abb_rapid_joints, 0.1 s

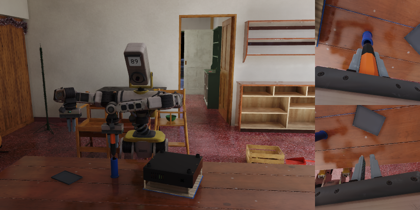R joints 126 80 -110 118 -77 101 31, 344 -353 256, 0 0 -100, 12 -99 0, 13. L joints 101 -5 -98 81 -78 83 84, 386 -106 184, 0 0 -100, -1 -100 0, 27. Torso joints 378. Base. Camera 1741 262 702, -97 -9 -21, -9 100 -1
T_ROB_R: MoveAbsJ [126.3,80.1,-110.4,118.1,-77.2,100.9,31.0], vmax, fine, tool0;
T_ROB_R: g_MoveTo 13.2;
T_ROB_L: MoveAbsJ [100.6,-4.7,-97.9,81.3,-78.0,83.0,84.2], vmax, fine, tool0;
T_ROB_L: g_MoveTo 27.3;
Set_torso [378.3];
Set_base [0.0,0.0,0.0];

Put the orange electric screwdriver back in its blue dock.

T_ROB_L: MoveAbsJ [98.6,-4.9,-99.7,81.6,-79.8,80.9,84.6], vmax, fine, tool0;
T_ROB_L: g_MoveTo 7.5;
Set_base [-0.2,0.0,0.0];
